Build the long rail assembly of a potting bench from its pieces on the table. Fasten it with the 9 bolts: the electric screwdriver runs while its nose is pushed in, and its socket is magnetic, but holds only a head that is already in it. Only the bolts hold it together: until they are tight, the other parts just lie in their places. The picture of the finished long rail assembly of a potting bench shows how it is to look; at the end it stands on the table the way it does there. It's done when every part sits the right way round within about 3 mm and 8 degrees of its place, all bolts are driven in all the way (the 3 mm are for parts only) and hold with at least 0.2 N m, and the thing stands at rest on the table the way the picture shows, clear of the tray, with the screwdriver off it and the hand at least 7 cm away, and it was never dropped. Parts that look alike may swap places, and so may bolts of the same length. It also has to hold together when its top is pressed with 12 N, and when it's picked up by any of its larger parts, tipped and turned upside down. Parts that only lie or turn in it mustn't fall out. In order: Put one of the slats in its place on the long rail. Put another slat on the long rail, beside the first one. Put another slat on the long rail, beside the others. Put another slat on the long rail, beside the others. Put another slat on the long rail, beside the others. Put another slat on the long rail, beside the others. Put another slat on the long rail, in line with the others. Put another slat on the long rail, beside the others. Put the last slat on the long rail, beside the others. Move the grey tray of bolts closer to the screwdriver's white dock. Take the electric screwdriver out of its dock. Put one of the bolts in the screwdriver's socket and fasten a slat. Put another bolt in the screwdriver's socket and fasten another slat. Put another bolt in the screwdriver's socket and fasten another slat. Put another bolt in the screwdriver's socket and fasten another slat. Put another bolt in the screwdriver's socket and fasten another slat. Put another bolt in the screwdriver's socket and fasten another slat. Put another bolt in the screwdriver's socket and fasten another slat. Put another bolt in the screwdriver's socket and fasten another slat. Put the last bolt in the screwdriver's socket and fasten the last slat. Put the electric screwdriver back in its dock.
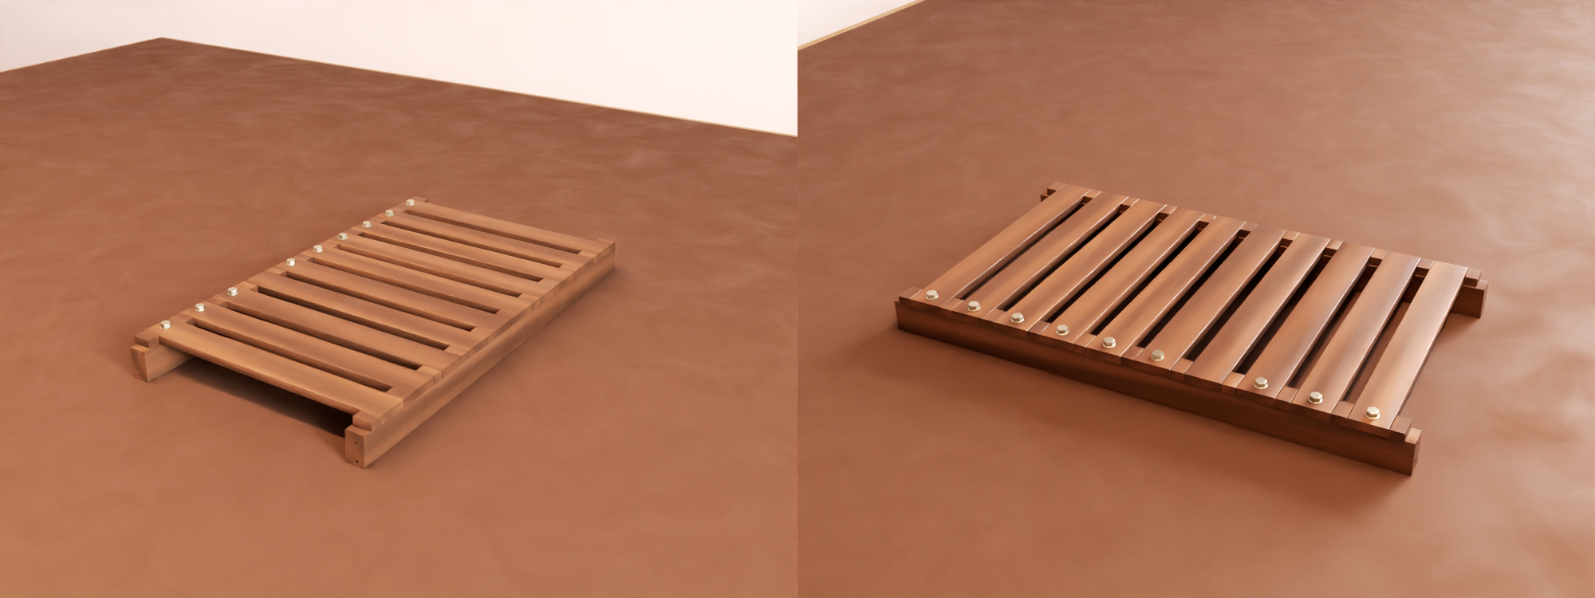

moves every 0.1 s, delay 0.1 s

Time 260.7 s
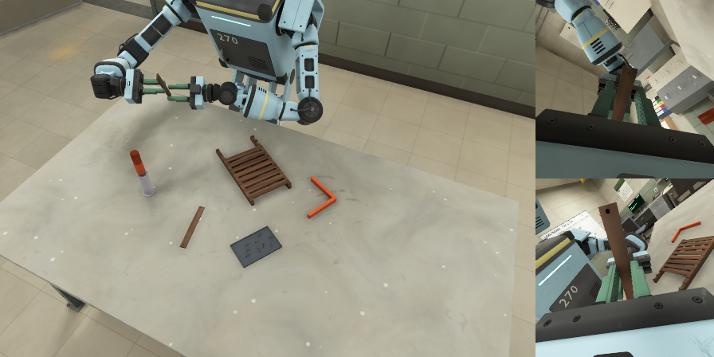C550 R407704529600500499499550414020e358718605 L406715535400500501499550414034e536735533

hold
L500500500
L500500500500500500466
hold
hold
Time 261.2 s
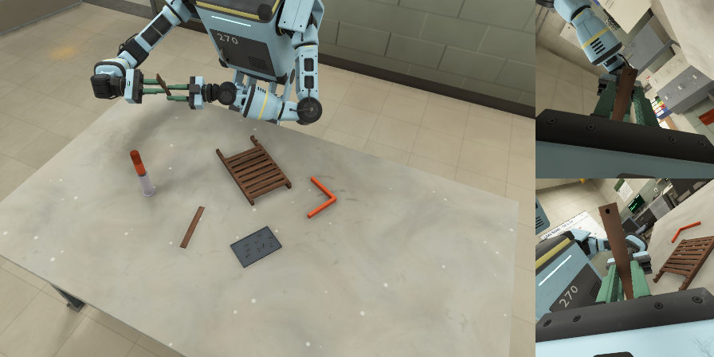C550 R407704529600500499499550414020e358718605 L406715535400500501499550414020e536735533

hold
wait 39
R500500500500500500516
hold
hold
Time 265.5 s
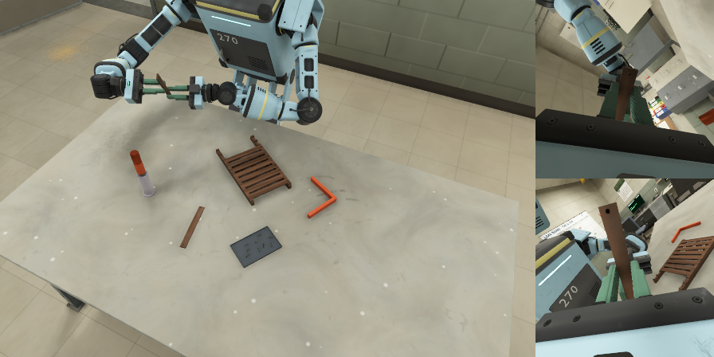C550 R407704529600500499499550413033e358718605 L406715535400500501499550414020e536735533

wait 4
R499500501
R496500501500500500510 L502500500
R490500500 L506501499
R485500499 L512503497500500498500
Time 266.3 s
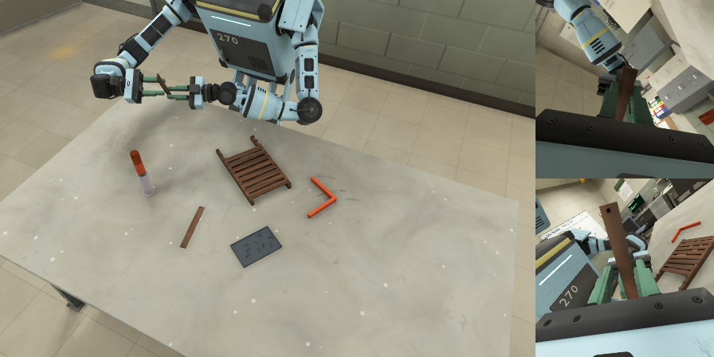C550 R406704529600500499499550414045e357718605 L407715535400500501499550413020e537734533

R483499499 L518506493500499494500e519493496
R483499500 L523511487499498489500
R486499501 L527518480498497484500
R489500501 L530523474497497479500
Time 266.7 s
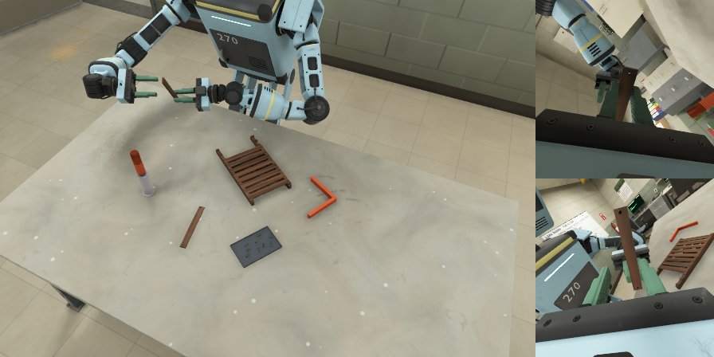C550 R399704529600500499499550414046e356716604 L415719531401512498507549413020e547728529

R492500500 L533526470496497474500
R494500499 L535528467496496472500
R495500500 L536528466497496472500
R495501500 L536528469497496471500
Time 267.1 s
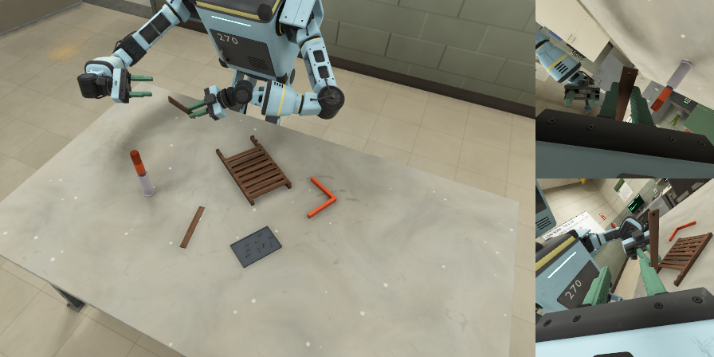C550 R396704529600500499499550414046e356715604 L430731518412548491529538412020e555712522

R495500500 L537528478497497471500
R495500500 L539529489497497471500
R495500500 L542528500497497471500
R495500500 L543527511498497472500
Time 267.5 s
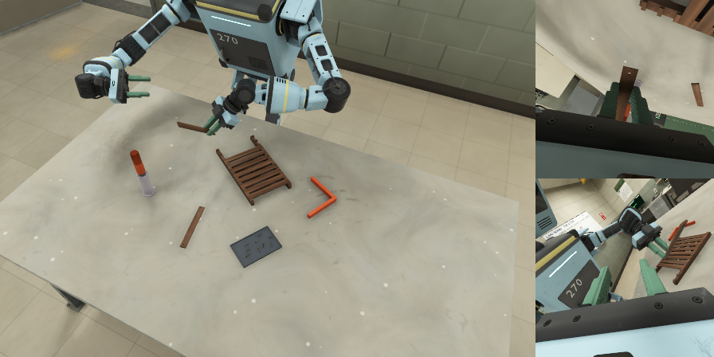C550 R393704529600500499499550414046e356714604 L447743510441579485545517413020e557704519

R496500500 L544526519498497472500
R496500500 L544524523498497471500
R495500500 L544523525499498472500
R495500500 L541524524499498474500
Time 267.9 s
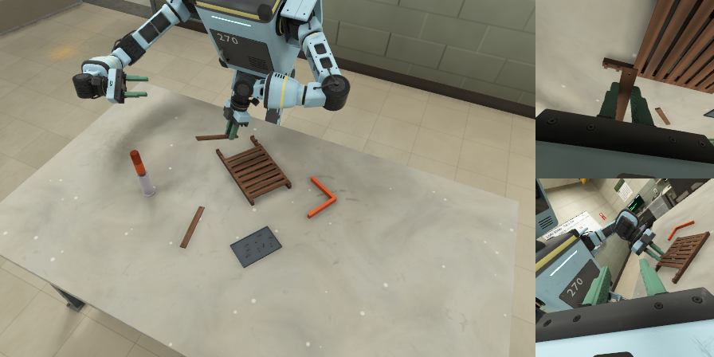C550 R391704529600500499499550414046e356713603 L466754518479596481552494415020e554702518

R496500500 L535525520500498478500
R496500500 L525525515500499483500
R496500500 L516522510500500489500
R497500500 L508518506500500495500
